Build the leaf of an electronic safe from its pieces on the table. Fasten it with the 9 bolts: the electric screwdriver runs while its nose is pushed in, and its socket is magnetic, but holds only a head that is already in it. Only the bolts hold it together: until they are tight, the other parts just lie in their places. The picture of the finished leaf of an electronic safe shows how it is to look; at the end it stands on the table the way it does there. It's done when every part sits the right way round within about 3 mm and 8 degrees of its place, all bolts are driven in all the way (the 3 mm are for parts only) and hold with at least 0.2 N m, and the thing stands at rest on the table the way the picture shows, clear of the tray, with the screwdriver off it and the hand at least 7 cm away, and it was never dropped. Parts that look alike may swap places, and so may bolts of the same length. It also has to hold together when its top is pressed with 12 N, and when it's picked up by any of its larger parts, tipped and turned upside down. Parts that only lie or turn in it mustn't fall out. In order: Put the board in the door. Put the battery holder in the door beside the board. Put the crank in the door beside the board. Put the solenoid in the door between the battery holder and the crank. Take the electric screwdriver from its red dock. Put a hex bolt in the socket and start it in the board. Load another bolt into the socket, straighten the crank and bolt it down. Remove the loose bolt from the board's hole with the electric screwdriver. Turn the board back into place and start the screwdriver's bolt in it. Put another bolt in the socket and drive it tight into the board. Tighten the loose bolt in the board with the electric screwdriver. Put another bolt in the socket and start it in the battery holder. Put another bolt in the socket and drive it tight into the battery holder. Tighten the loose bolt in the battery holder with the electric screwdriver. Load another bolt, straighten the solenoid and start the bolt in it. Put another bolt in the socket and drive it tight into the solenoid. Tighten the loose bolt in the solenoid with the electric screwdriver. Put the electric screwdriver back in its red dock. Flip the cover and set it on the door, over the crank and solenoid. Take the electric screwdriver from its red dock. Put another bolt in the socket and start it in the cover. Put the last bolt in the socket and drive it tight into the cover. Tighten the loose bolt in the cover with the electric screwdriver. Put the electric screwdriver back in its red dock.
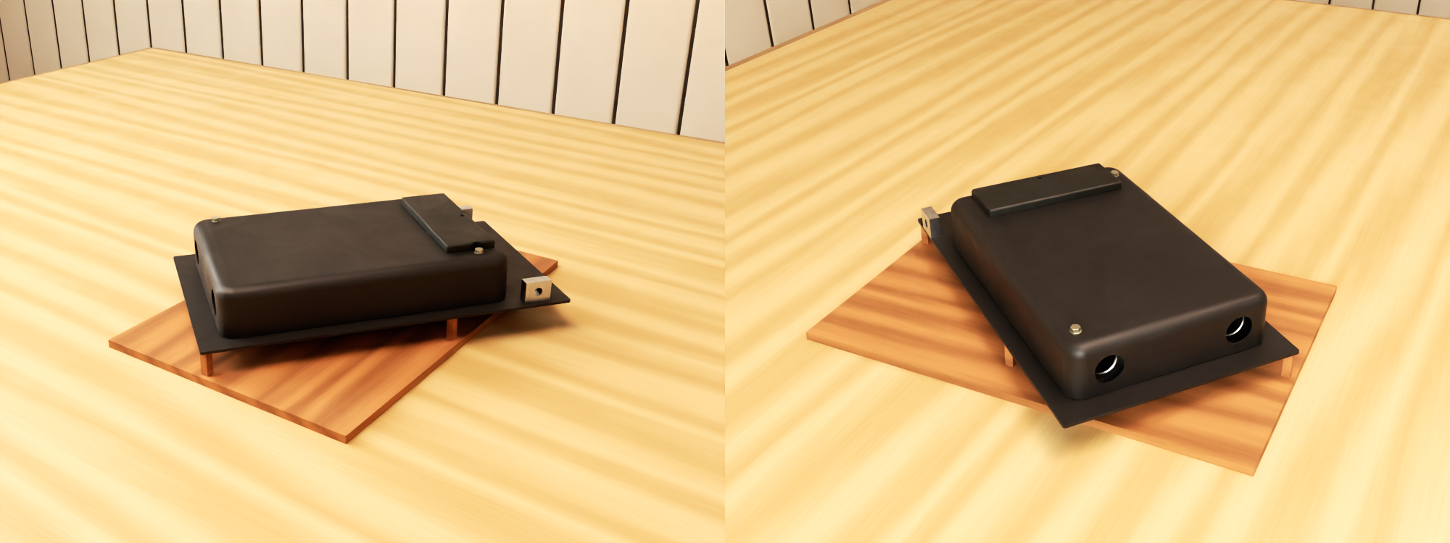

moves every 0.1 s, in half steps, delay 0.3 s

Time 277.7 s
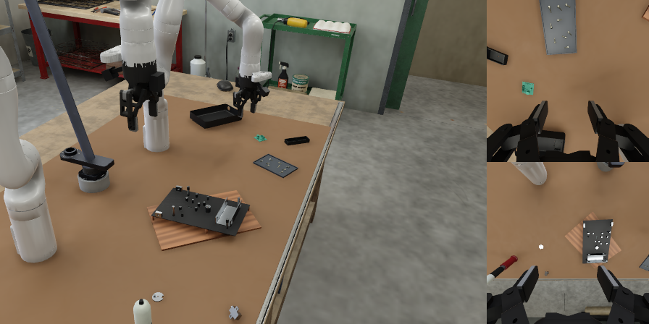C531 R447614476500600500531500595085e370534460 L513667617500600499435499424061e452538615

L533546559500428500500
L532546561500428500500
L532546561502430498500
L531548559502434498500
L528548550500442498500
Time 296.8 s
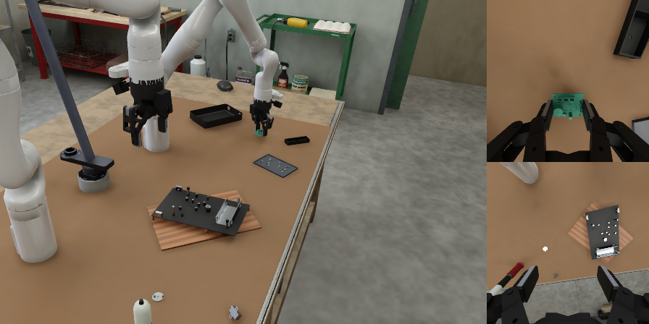C531 R453623469500600500551501586085e375534461 L529700648502600501556500417045e490557618

R541568447500548498500 L468480423500542502500
R539560451500544498500 L461494412500550502500
R534552456498538498500 L462496408500552500500
R524538469498526498500 L460498406500550500500
R515526480500516500500 L460500404500550500500
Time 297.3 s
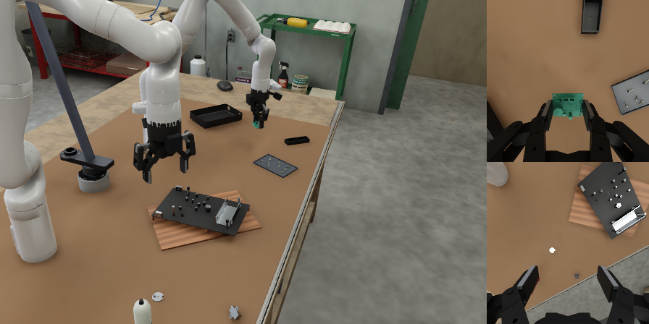C531 R464641455499600500582501557085e390535461 L524687636502600500536499407045e477548612

R507512491500508500500 L460500404500552502500
L460500406500552502500
L460498406500552500500
L458500408500552500500
L460498406498552500500
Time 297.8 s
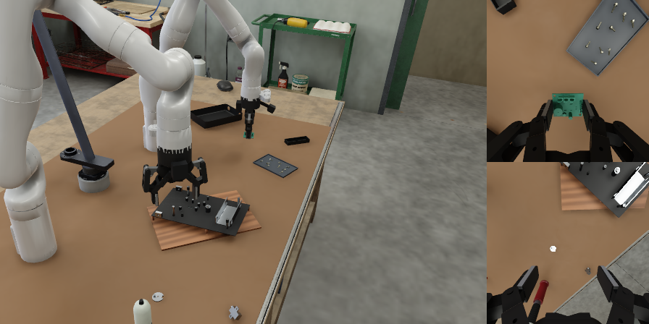C531 R470651447499600500593501537085e400538460 L514687612501600500490500401045e467544606

L458500406500552502500
L460500406500552500500
L462500404500550500500
L460498404500550502500
L460498406500552502500e487506462
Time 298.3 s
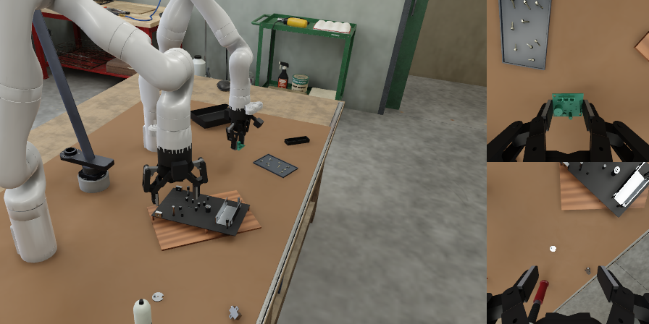C531 R470651448499600499593501537085e400538460 L504686587501600499445500416045e460542600

L460498406500552500500
L460498406500552500500
L460498404500552500500
L460500406500552500500
L460500406500552500500
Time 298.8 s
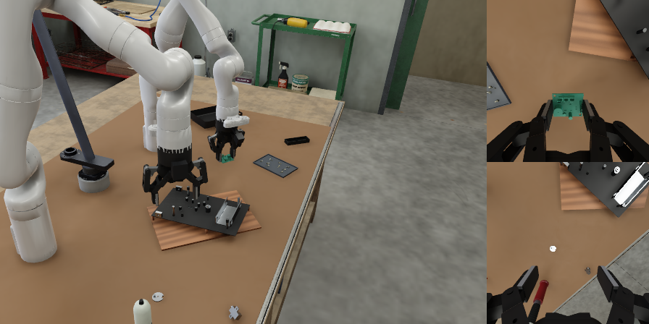C531 R470651448500600499593501537085e400538460 L494686562500600500413500450045e457543591

L460498406498550500500
L461500410500548502500
L467506417500546500500
L472518434500538500500
L478528451498528500500
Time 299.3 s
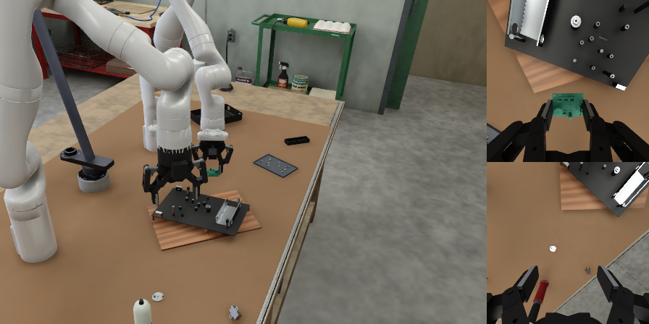C531 R470651448499600499593501537085e400538460 L484686537500600500400500495045e456546581

L488534472498516500500
L496536487
L499532496500502500500
L500522500
L500512500
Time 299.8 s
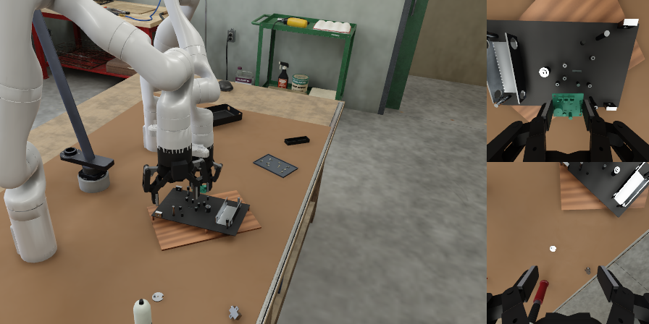C531 R470651448500600499593501537085e400538460 L477691521500600500403500526045e459552570

L500506500
hold
hold
hold
hold
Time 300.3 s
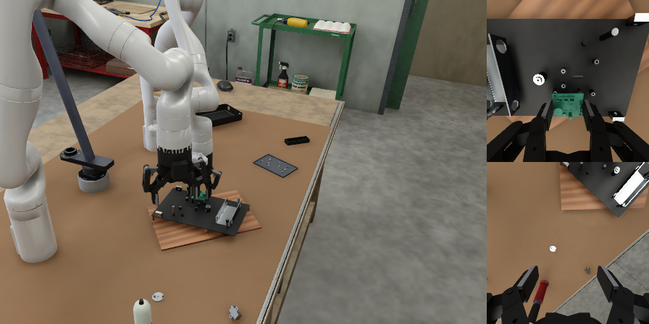C531 R470651448500600500593501537085e400538460 L477696521500600500404500527045e460555567

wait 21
L502502500500500502500
L502506500497502504500
L502510498
hold
L500504500
L500502500
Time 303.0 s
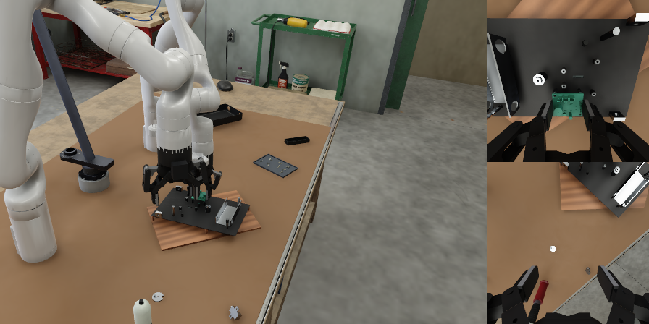C531 R470651448500600500593501537085e400538460 L478696521499600499404500527045e462555567

L500504500
L500504500
L500504500
L500500500
hold
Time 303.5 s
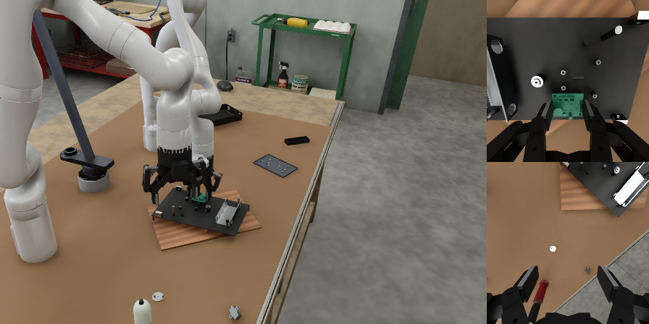C531 R470651448500600500593501537085e400538460 L477698521499600499404499527045e462556567

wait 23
L500500500500500500514
L500500500500500500506
hold
hold
hold
hold
hold
